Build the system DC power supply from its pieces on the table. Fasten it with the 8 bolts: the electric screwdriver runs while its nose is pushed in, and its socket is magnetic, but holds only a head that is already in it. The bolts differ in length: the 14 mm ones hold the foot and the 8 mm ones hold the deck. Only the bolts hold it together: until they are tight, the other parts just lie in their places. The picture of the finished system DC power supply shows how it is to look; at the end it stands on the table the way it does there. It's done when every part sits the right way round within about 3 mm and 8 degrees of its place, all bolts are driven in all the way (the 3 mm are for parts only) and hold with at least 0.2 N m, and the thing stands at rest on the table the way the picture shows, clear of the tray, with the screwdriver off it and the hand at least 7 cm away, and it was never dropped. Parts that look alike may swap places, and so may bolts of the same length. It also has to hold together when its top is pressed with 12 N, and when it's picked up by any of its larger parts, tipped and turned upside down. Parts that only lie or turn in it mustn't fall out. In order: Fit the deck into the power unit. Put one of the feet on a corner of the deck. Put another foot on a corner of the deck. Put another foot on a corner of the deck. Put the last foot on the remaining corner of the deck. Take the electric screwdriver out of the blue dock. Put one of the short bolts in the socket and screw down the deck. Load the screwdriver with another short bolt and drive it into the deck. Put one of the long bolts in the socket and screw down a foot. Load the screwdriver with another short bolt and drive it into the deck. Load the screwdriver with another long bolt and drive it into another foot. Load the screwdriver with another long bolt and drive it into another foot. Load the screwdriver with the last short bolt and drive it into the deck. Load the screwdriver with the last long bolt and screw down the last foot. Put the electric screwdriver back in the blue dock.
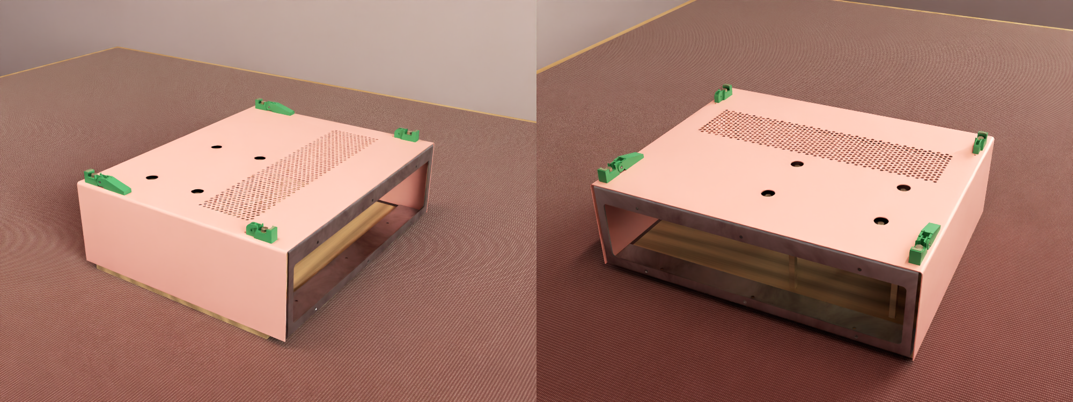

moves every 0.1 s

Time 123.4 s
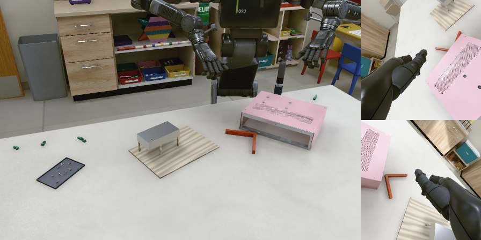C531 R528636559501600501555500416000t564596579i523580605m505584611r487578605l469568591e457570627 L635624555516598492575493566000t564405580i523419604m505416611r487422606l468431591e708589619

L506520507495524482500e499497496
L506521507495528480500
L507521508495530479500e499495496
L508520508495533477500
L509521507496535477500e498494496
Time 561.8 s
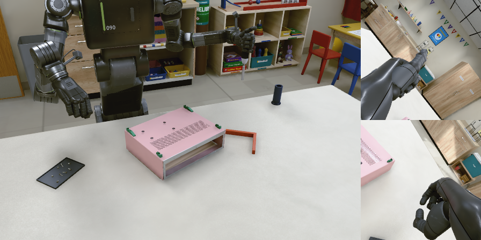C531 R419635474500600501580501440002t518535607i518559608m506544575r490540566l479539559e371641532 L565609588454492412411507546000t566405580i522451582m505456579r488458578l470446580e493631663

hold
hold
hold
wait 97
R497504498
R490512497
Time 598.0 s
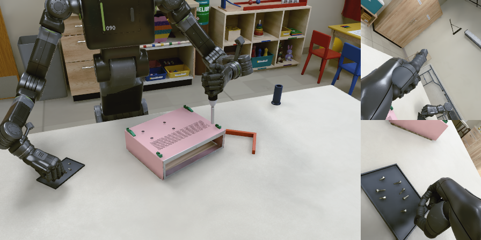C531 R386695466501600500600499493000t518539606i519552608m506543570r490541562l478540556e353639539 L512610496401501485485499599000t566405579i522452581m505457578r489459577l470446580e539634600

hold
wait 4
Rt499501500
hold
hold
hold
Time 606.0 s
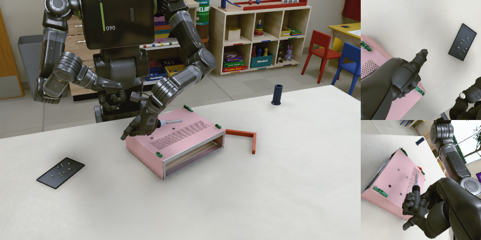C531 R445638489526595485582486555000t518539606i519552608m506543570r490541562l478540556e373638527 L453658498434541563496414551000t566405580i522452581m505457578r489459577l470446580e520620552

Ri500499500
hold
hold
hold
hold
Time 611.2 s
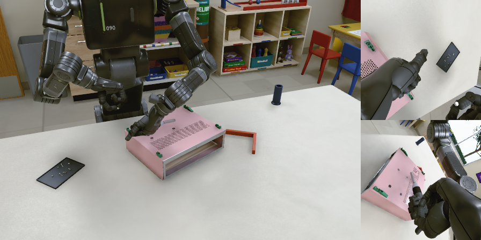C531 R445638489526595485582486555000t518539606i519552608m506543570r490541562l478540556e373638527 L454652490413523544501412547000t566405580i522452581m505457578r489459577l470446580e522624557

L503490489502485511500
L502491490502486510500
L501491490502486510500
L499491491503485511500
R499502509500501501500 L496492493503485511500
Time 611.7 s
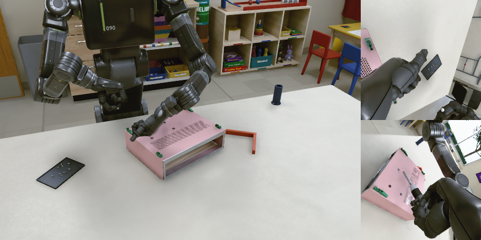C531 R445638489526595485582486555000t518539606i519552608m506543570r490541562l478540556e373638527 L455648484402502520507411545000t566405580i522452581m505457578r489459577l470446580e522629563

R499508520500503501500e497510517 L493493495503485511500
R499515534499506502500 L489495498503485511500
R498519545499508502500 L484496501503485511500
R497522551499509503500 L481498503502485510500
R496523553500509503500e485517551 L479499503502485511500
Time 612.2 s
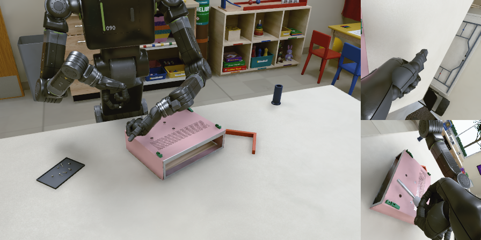C531 R444646507521596481588490546000t518539606i519552608m506543570r490541562l478540556e368645543 L448645481402482494513411543000t566405580i522452581m505457578r489459577l470446580e518638573

R495523552500509503500 L480499503503485511500
R496524551500509502500 L481498503503486511500
R496524551499509503500e483505559 L483498503503488509500e488511517
R496524552499509503500 L486498503502491507500e494507512
R497526548500509503500 L492498502502494504500
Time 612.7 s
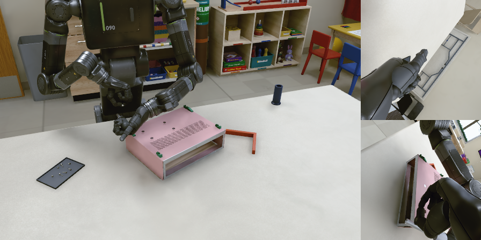C531 R441659533513597477595495531000t518539606i519552608m506543570r490541562l478540556e359649572 L439644481410466472519412544000t566405580i522452581m505457578r489459577l470446580e511645582

R499532542500509503500 L497499501
R505536521500508502500
R511538492e505499511
R512533474 L500500499501500500500
R510523473500500500500 Lm500500496
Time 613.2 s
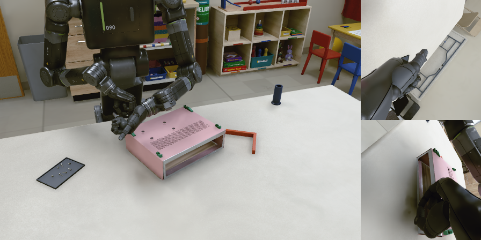C531 R444676539508597476598498521000t518539606i519552608m506543570r490541562l478540556e358648585 L438644482412465469519412544000t566405580i522452581m505457578r489459577l470446580e510645583

R506513482
R503504492
hold
hold
hold
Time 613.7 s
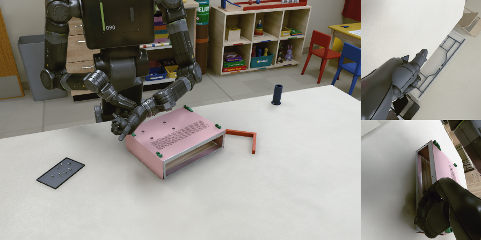C531 R445680534507597476598498521000t518539606i519552608m506543570r490541562l478540556e359649582 L438644482412465469520412544000t566405580i522452581m505458578r489459577l470446580e510645583

R500500500
L501499500501500500500
hold
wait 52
R499492503501499500500t500504498i501496497m500501500
R498482508504497499500t500505498m500500497r500500497l500500498
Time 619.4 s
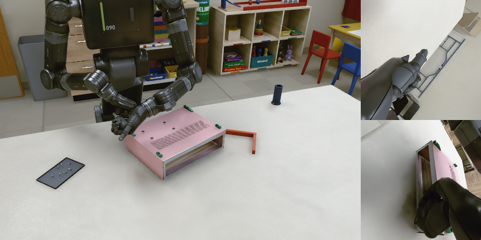C531 R445679535508597477598497522000t518539606i519552608m506543570r490541562l478540556e359649582 L439644482412465469520412544000t566405580i522452581m505458578r489459577l470446580e510645583

R496469514507494498500i501495497
R495460517510491498500m500500497l501501498e501502484
R490463511511490497500m500500497r500501497l501501498
R483475501511491497500m500500497l500501498 L500499499
R479489491509493498500m500500497
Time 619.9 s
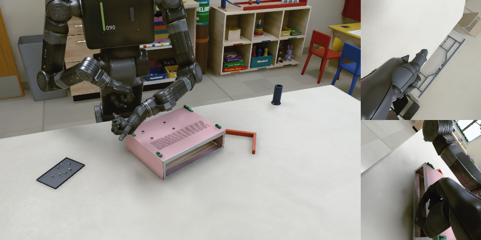C531 R441663541514599494593489534000t518540606i519552608m506543565r490542558l479541553e357649574 L439644482412465469520412544000t566405580i522452581m505458578r489459577l470446580e510645583

R480500486506495499500m500501498r499501498l500501498e488496488
R482506485503497500500
R483507485502498500500m500501499
R484507485502498500500
R485506486503498499500
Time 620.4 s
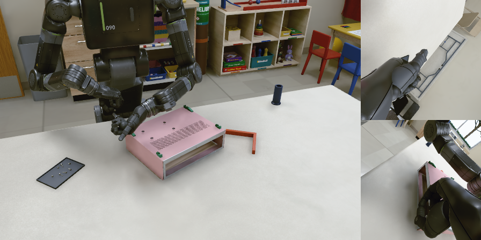C531 R431665533516599501591485538000t518540606i519552608m506545563r490543556l478542551e351646569 L439644482412465469520412544000t566405580i522452581m505458578r489459577l470446580e510645583

R489504490
R494502495
hold
hold
hold
hold
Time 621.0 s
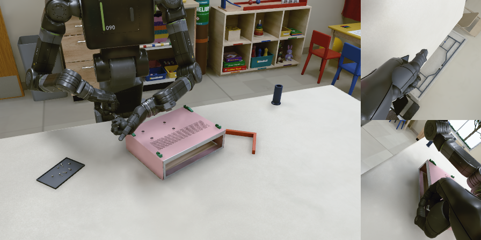C531 R428667531516599503591484539000t518540606i519552608m506545563r490543556l478542551e348645567 L438644482412465469520412544000t566405580i522452581m505458578r489459577l470446580e510645583

R501499500
hold
hold
hold
hold
hold
hold
hold
hold
hold
hold
Rt501505497
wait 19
R503500501i501496498
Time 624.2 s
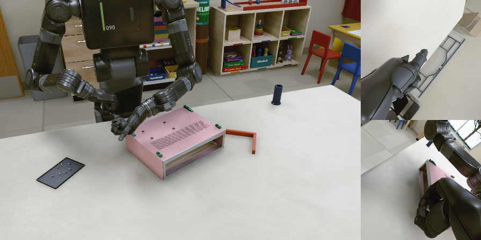C531 R428667531516599503591484539000t518540606i519552608m506545563r490543556l478542551e349645567 L438644481412465469520412544000t566405580i522452581m505458578r489459577l470446580e510645583

R505500501501499500500
R506500501
R506500501
R505500501
R503498500
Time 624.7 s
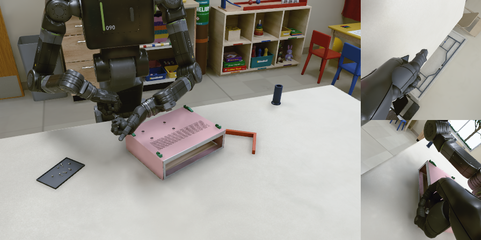C531 R431667531516599504590483540000t518540606i519552608m506545563r490543556l478542551e350646566 L439644481412465469520412544000t566405580i522452581m505458578r489459577l470446580e510645583

R502498498
R502498498
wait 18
Rt501505497
hold
hold
hold
hold
hold
hold
R501499499
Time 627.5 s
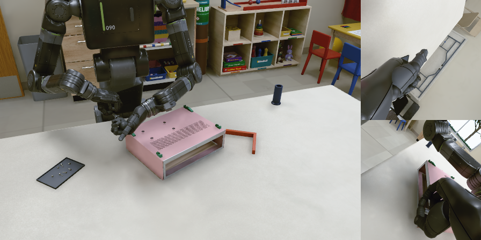C531 R431667530516599504590483540000t518540606i519552608m506545563r490543556l478542551e351646566 L439644481412465469520412544000t566405580i522452581m505458578r489459577l470446580e510645583

hold
R501500499
R501500500
R502498500
R501497500
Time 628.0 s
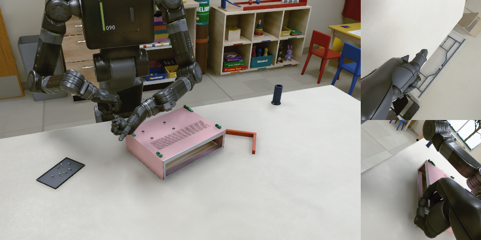C531 R432666530516599504590483540000t518540606i519552608m506545563r490543556l478542551e351646565 L439644481412465469520412544000t566405580i522452581m505458578r489459577l470446580e510645583

hold
R499499499
R499500498
R500501498
R502501499
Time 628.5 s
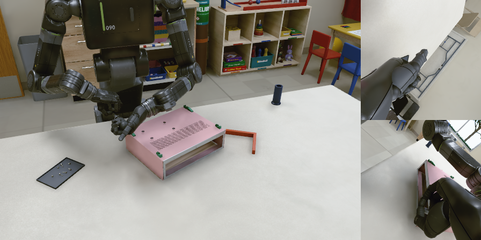C531 R431666529516599504590483540000t518540606i519552608m506545563r490543556l478542551e351646565 L439644481412465469520412544000t566405580i522452581m505458578r489459577l470446580e510645583

R503499500
R503497501
R501496501
R499497500
R498500499
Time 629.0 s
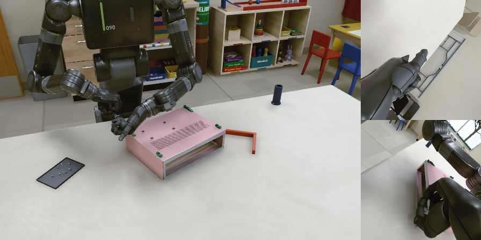C531 R432666529516599504590483540000t518539606i519552608m506545563r490543556l478542551e352646564 L439644481412465469520412543000t566405580i522452581m505458578r489459577l470446580e510645583

R498501499
R500502499
R502502500
R504500500 Li500501497
R504498501
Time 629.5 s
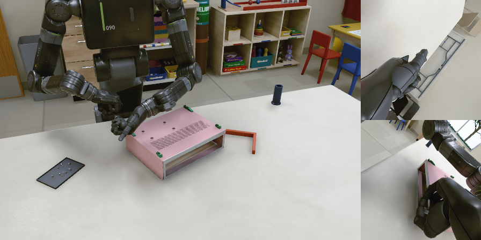C531 R432667529516599504590483540000t519539606i519552608m506545563r490543556l478542551e352646564 L439644481412465469520412544000t566405580i522452581m505458578r489459577l470446580e510645583

R502496501
R499495500
R497497499 Lm500500496r500500497
R497500498
R500501499
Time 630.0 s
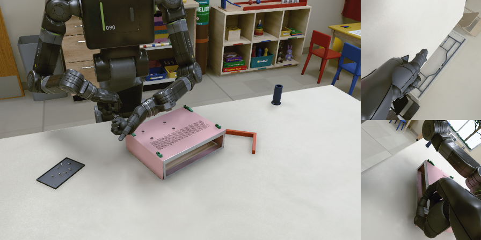C531 R431666529516599504590483540000t519540606i519552608m506545563r490543556l478542551e351646564 L438644481412465469520412543000t566405580i522453581m505458578r489459577l470446580e510645583

R502500500
hold
Lr500501497
hold
hold
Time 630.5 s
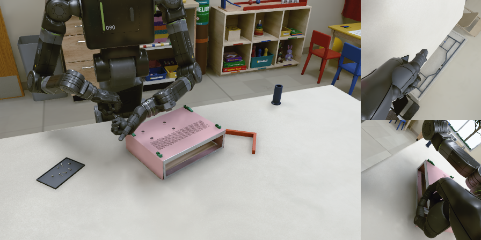C531 R432666529516599504590483540000t519540606i519552608m506545563r490543556l478542551e351646564 L439644481412465469520412544000t566405580i522453581m505458577r489460576l470446580e510645583

Re445458442
hold
R496501500 Lm500500496
R498501502
R500500504
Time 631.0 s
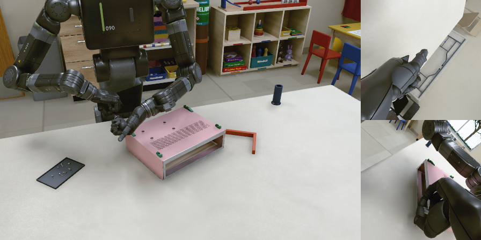C531 R432666529516599504590483540000t518539606i519552608m506545563r490543556l478542551e338636550 L438644481412465469520412544000t566405580i522453581m505458577r489460576l470446580e510645583

R500500504
R500500503
hold
hold
hold
hold
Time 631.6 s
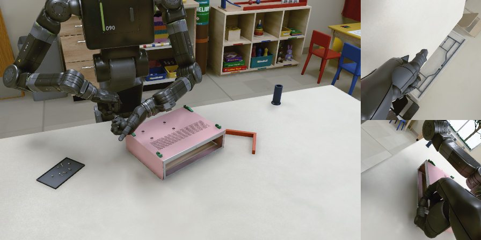C531 R431667530516599504590483540000t518540606i519552608m506545563r490543556l478542551e337635550 L438644481412465469520412544000t566405580i522453581m505458577r489460576l470446580e510645583

hold
hold
hold
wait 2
Rt500502499i500498499
Rt500499500i500501500
